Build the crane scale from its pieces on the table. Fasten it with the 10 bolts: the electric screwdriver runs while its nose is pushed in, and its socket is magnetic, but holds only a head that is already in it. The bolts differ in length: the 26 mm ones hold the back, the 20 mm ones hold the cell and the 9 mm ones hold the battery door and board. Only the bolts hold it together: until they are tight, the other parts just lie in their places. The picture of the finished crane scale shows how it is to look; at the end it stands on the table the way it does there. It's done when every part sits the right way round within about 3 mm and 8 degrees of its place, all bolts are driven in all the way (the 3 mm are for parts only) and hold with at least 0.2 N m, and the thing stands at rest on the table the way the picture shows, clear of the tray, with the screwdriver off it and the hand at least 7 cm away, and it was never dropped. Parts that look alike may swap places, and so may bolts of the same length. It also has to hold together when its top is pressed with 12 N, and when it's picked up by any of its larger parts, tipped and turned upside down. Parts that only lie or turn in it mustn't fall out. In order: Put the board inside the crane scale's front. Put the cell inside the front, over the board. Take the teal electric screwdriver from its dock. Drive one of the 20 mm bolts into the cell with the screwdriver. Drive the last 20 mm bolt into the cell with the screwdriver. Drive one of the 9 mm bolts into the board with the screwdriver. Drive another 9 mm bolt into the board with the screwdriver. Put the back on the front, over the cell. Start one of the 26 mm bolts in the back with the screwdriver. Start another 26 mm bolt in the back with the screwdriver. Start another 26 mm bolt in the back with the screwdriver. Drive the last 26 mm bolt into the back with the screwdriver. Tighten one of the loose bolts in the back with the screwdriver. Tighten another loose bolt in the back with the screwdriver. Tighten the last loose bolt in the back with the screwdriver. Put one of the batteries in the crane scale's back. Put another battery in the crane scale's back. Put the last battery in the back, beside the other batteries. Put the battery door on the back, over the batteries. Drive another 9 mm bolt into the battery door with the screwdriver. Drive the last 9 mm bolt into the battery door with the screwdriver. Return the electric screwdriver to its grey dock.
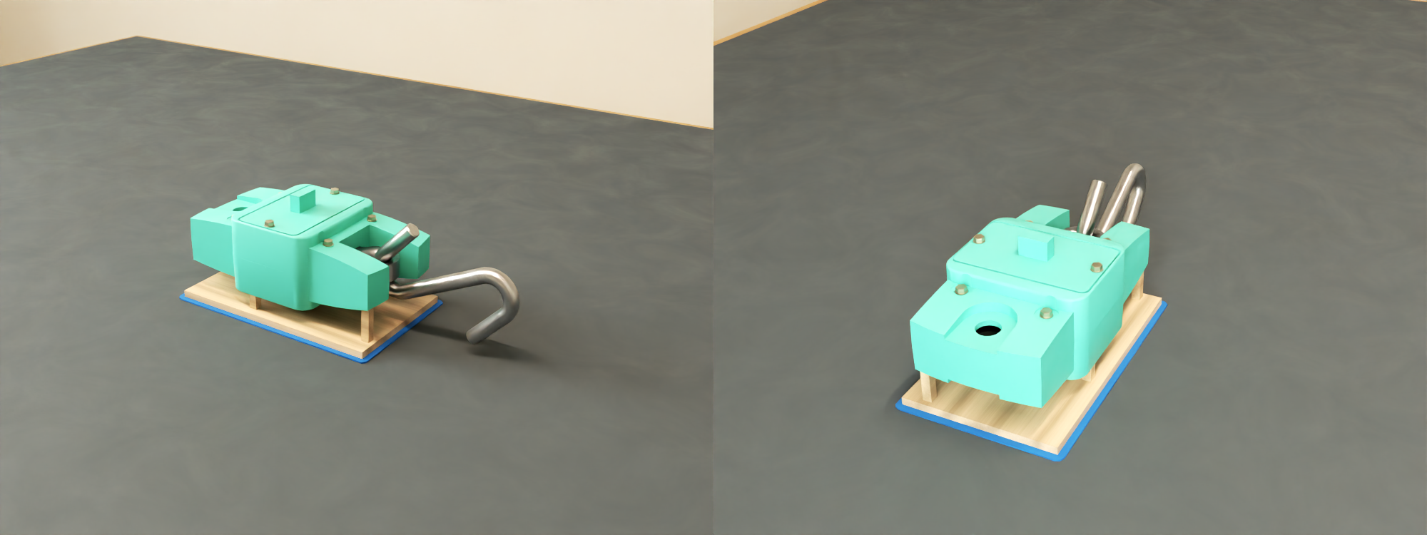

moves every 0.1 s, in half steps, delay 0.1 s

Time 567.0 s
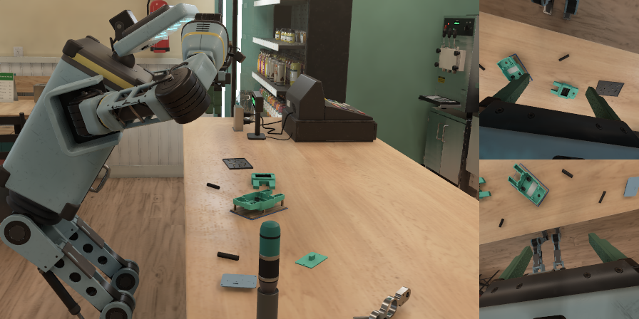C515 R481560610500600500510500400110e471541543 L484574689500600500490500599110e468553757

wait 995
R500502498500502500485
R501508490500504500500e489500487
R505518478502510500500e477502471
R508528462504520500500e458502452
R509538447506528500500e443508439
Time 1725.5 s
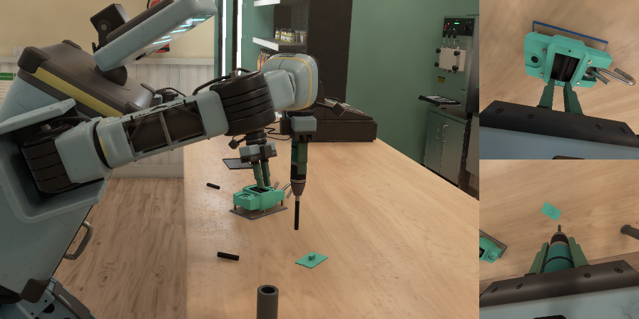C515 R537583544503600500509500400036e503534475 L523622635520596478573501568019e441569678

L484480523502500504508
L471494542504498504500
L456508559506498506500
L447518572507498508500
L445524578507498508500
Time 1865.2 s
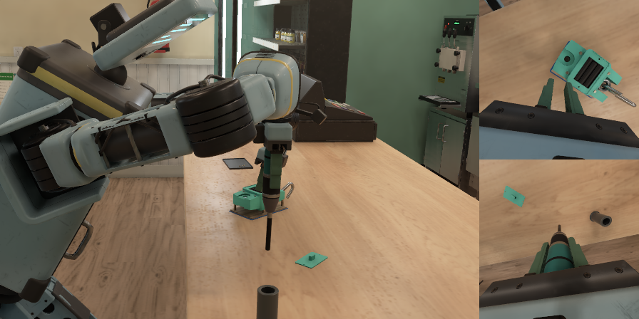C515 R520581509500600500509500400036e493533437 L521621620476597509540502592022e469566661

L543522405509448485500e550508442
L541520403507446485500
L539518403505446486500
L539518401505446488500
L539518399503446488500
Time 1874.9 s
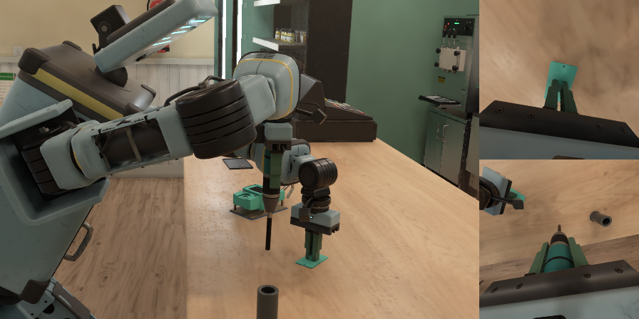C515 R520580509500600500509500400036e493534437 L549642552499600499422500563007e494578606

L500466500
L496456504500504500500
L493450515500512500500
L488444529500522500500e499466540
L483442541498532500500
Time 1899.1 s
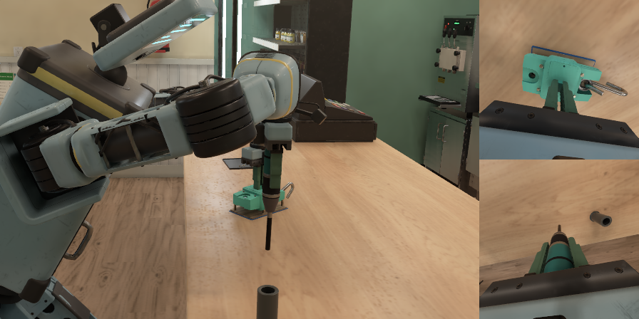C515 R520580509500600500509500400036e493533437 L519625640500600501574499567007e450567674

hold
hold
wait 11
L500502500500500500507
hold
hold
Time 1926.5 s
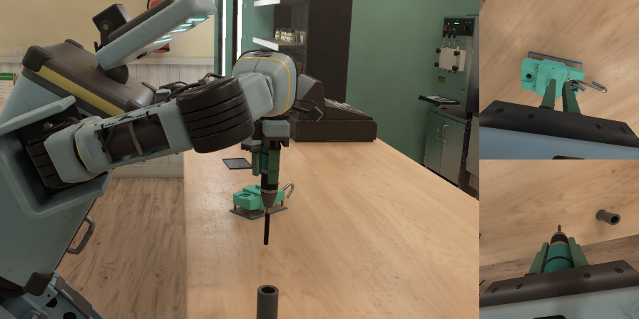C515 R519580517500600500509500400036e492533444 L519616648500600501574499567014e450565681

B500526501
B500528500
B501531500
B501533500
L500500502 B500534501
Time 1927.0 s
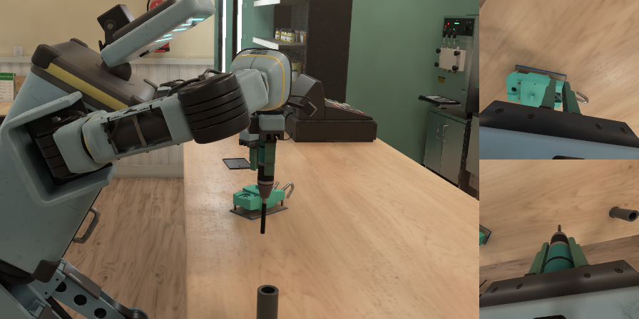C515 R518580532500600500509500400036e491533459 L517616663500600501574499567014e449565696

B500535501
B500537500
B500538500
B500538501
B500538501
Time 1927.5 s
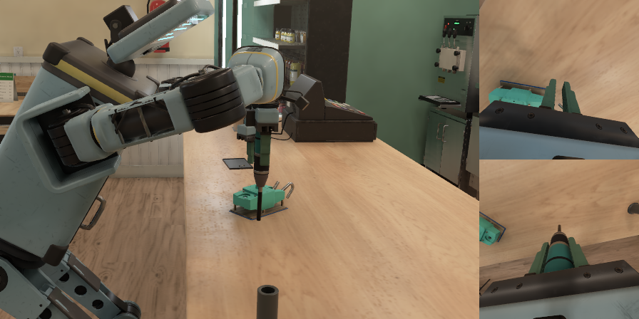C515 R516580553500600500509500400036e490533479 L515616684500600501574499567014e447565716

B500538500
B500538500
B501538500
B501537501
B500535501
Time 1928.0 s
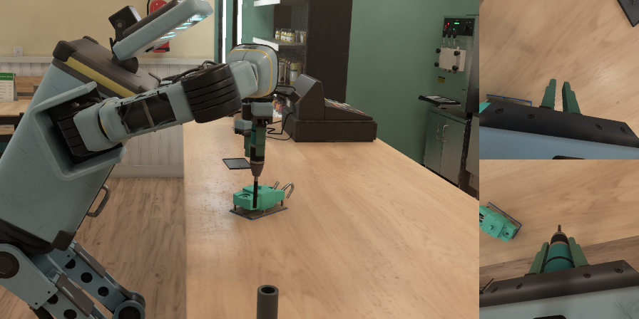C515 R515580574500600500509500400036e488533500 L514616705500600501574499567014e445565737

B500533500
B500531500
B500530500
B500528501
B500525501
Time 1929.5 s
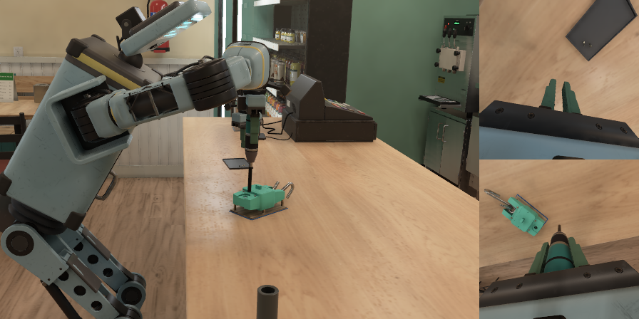C515 R512580605500600500509500400036e486533533 L511616736500600501574499567014e442565770

hold
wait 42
R500498506502500500500 L500504504500496500503
R501498516504500500500 L499510512500490500500
R504500534508500500500 L498520526500478500495
R507504556512500501500 L495534544500466500500
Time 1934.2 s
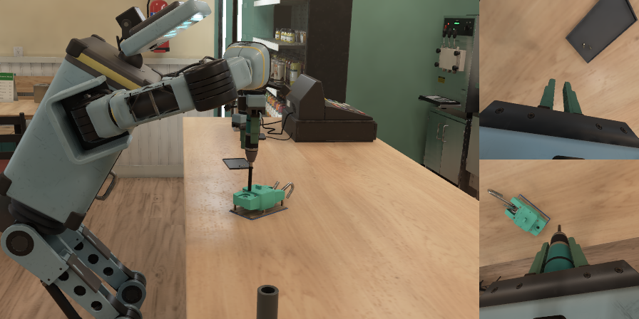C515 R512581609500600503509503401036e487534535 L511619739500600501568499574016e441565771

R511506577518500501500 L494548561498452498500
R512508597524500501500e523512547 L492562573498440498500
R513508607526502500500 L493564577498438500500
R509512614526502500500 L496556568498446500500
R509510614528500500500 L499540550500460500500
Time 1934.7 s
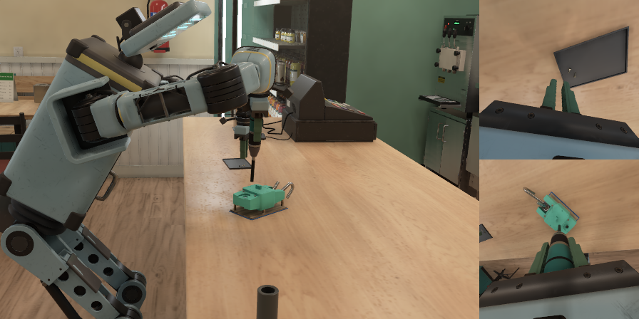C515 R515583632499598522509522403036e492537546 L509633756500600500527500596012e435569773

R509506608528500502500e517522555 L498526530500474500500
R509504606528502502500 L499512514500486498500e498496500
R511502610528502500500 L498502506
R513502611528500500500
R513506609528500500500
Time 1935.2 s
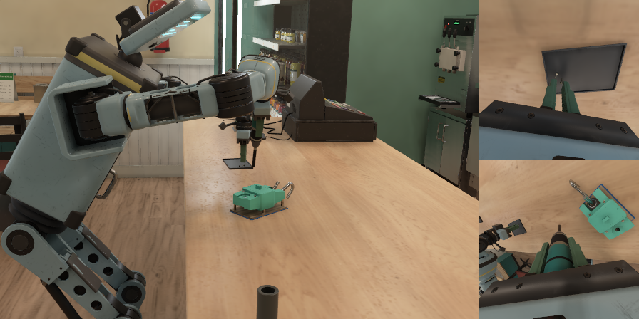C515 R518586666497588548508548413036e498545566 L509638762500600499510500600012e433569774

R510500602526502500500
R507498586522502501500
R506496566518500499500
R507496542512500499500
R505498522
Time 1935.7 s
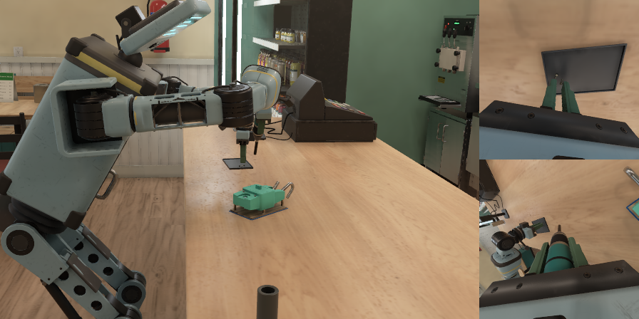C515 R520586686497578563507563422036e499552578 L509638762501600500510500600012e433569774

hold
R500496500502500500500
R500496498
hold
hold
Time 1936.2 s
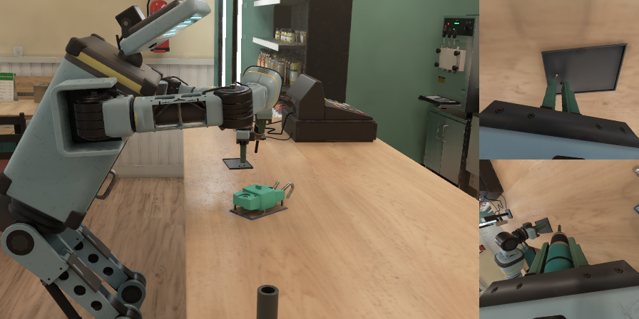C515 R521587688497577564506564423036e499553580 L509637762501600499510500600012e433569774

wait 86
L498502498
L494504498
L488506497
L482508495502500502500
L482508495
L484508495
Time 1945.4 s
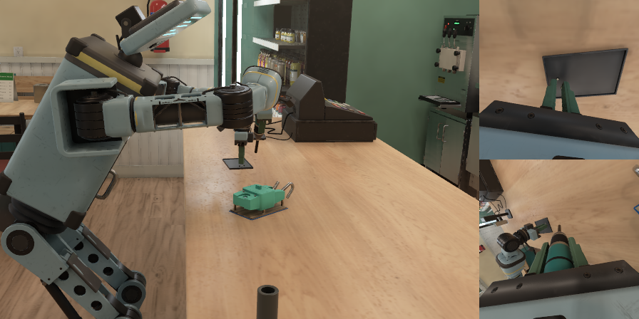C515 R521587688497577564506564423036e499553580 L506639761500600500510500600012e431570774

L488510497
L494512498
L498512498
L498510500
hold
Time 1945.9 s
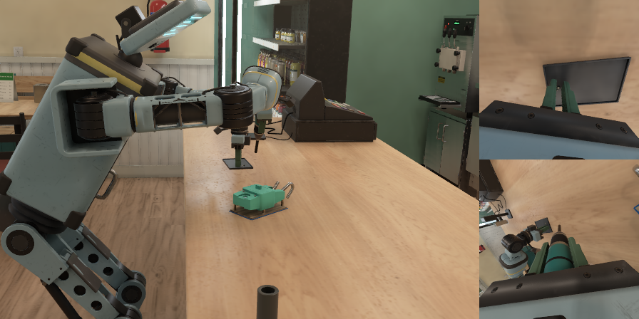C515 R521587688497577564506564423036e499553580 L504642761500600500510500600012e430570775

hold
L500502500500500500496
hold
L500502500500500500496
L498500502500500500497
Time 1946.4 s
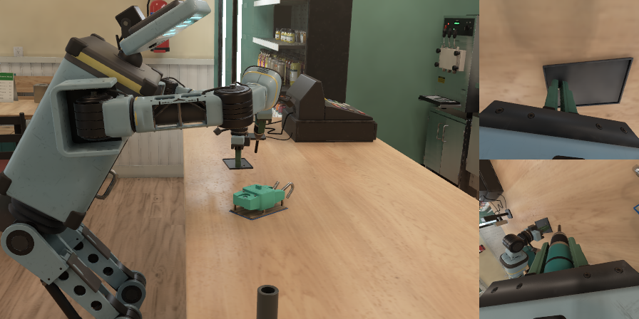C515 R521586688497577564506564423036e499553580 L504642760500600500510500600007e430570775

hold
L500500500
hold
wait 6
L500496500
L498490500
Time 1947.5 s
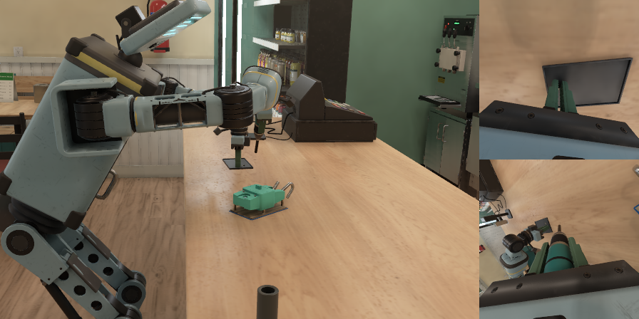C515 R521587688497577564506564423036e499553580 L504642761500600500510500599006e430570775

L494488502
L489488509
L479494517
L475500522
L483506517
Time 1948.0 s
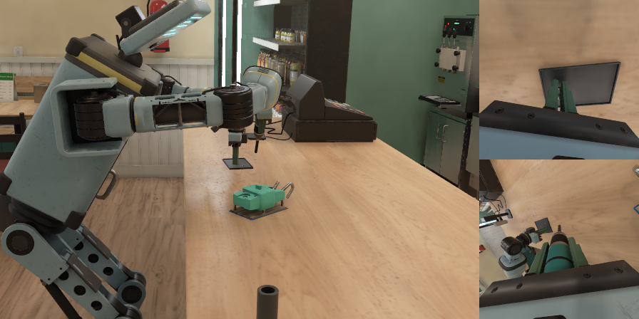C515 R521587688497577564506564423036e499553580 L500640763500600500510500600006e427569776

L492510506
R500498500 L498510502
L500508500
hold
L500500500500500500514
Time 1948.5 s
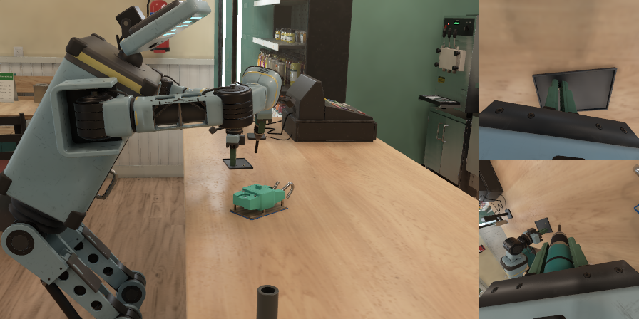C515 R521587688497577564506564423036e499553580 L499642765500600500510500599006e425569776

L500498500500500500506
hold
hold
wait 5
L500498498
L502494498
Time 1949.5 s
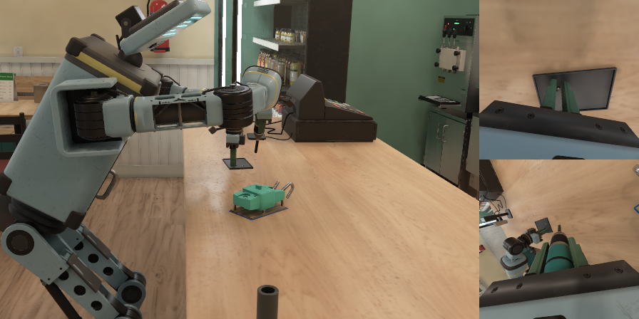C515 R521587688497577564506564423036e498553580 L499642765500600500510500600012e425569776

L504488498500502500500
L506484498500506500503
L510486497500514500500
L516488497500520500494
L518492497500522500500
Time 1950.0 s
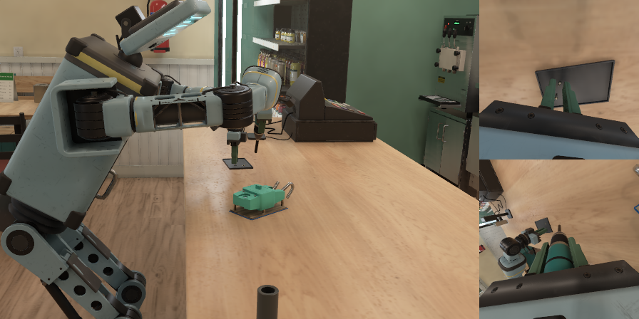C515 R521587688497577564506564423036e498553580 L501639764500600500517500598015e425569776

L514494495500520500500
L510494497500514500500
L506496498500508500500
hold
hold
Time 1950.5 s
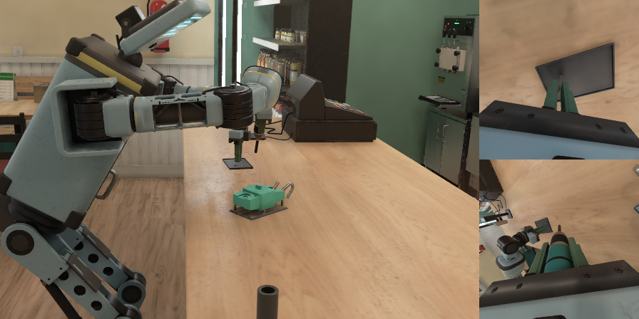C515 R521587688497577564506564423036e498553580 L504637763500600500531500595008e428569775

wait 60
L500502500
L500506500500496500500
L498512502500494500500
L498516504500494500500
L498518504500494500500
L500516502
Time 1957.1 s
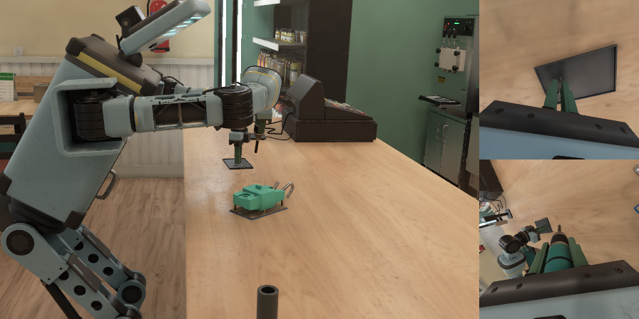C515 R521587688497577564506564423036e499553580 L504640764500600500527500596008e429570775

L500510500
L500508500
hold
hold
L500504500500500500497
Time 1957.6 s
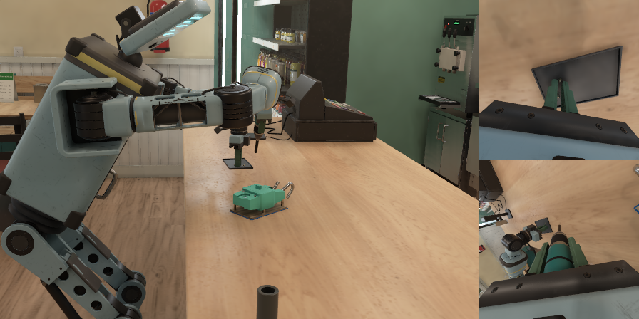C515 R521586688497577564506564423036e499553580 L504642764500600500526500597008e429571775

hold
L498504500500500500497
hold
hold
hold
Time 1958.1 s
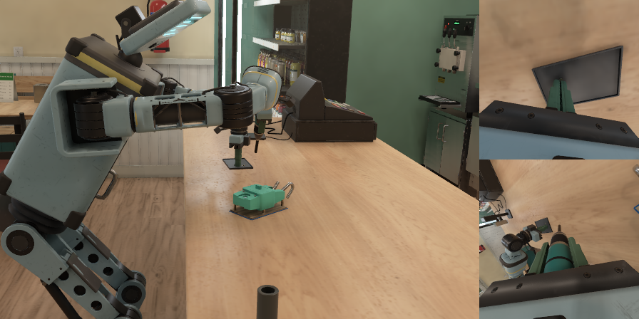C515 R521587688497577564506564423036e499553580 L504642764500600500526500597002e429571775

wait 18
L498500502
L498498502
L498488500
L500478498
L503472488496488500500
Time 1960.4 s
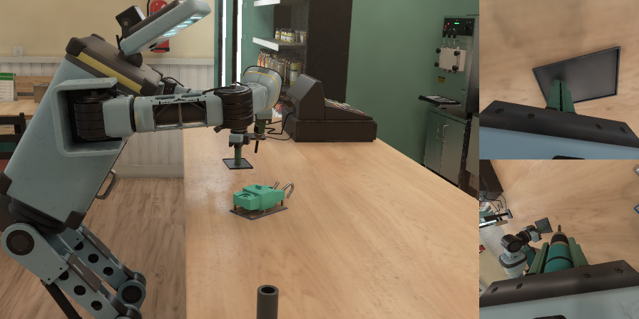C515 R521587688497577564506564423036e498553580 L503640764500600500526500597002e428570775

L508472475490472501500
L513472459484454501500e510492499
L516474443478438503500
L516476435474428508500
L516478431473422512500
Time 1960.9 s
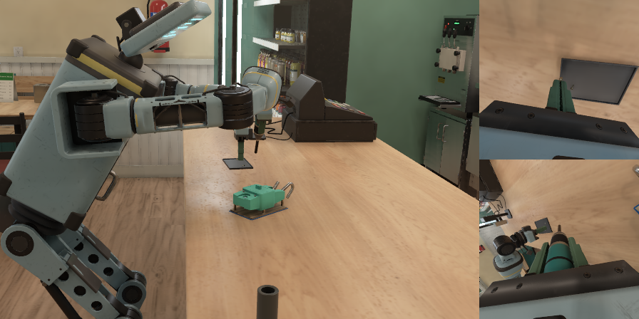C515 R521587688497577564506564423036e499553580 L507633753501599486485514598002e430569775

L518480429473422516500
L518480429471424518500e516500493
L520478431471424522500
L522476433472426526500
L520478433470428530500
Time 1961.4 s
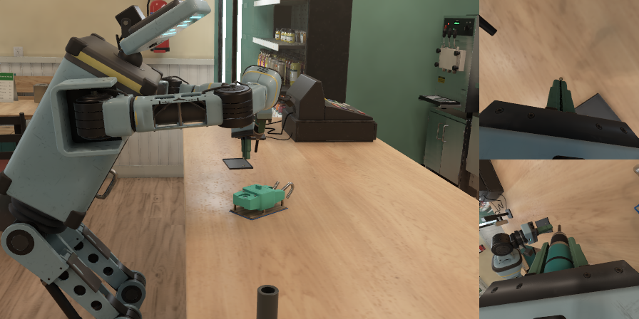C515 R521586688497577564506564423036e498552580 L512627734503592462421526556002e434569773

L520476433470430534500
L516480439474438534500
L513482449478448529500e512498495
L508486463483464523500
L505490478489478515500
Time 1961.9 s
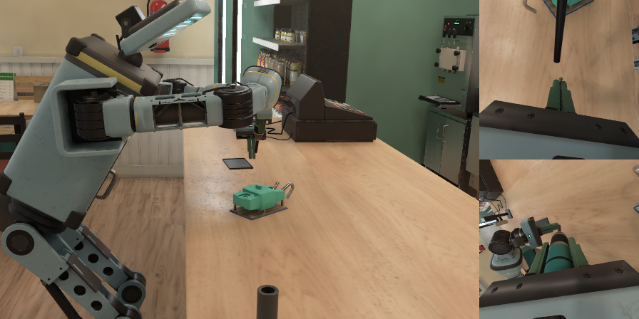C515 R521587688497577564506564423036e498553580 L516621717505581442400503496002e440571771

L503494490494488506500
L502498498498496502500
L500500500
hold
hold
hold
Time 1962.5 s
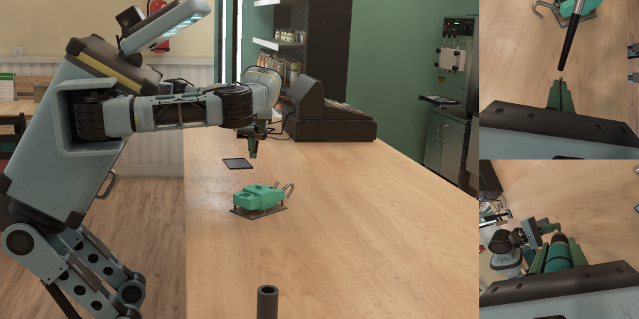C515 R521587688497577564506564423036e499553580 L517621716505580440400500491002e440571770

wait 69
R498500500
R498502502
R496504504
R494506506
R495508508
R495508508 L500498500
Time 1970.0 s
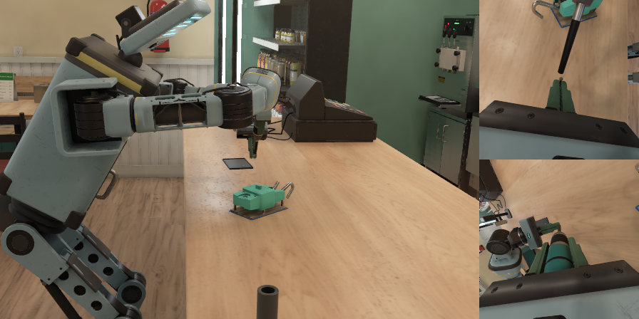C515 R520588689497577564506564423036e498553581 L517621716505580440400500491002e440571770

R496506506
hold
R500500500
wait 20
R500496500
R500494500
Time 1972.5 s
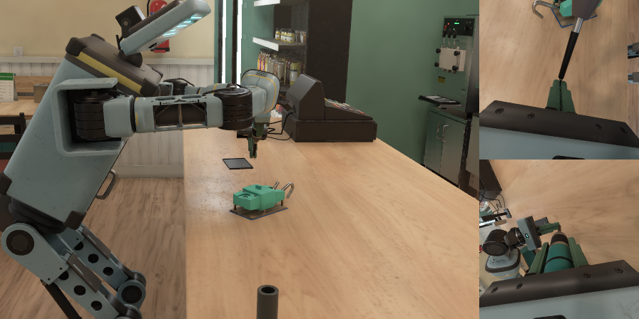C515 R520590690497577564506564423036e498554582 L517621716505580440400500491002e440571770

hold
hold
hold
R500500500
hold
hold
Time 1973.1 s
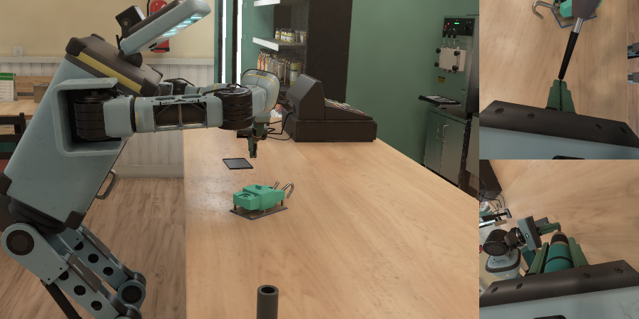C515 R520590690497577564506564423036e498554582 L517621716505580440400500491002e440571770

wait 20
R500496498
R498494496
hold
R500498500
hold
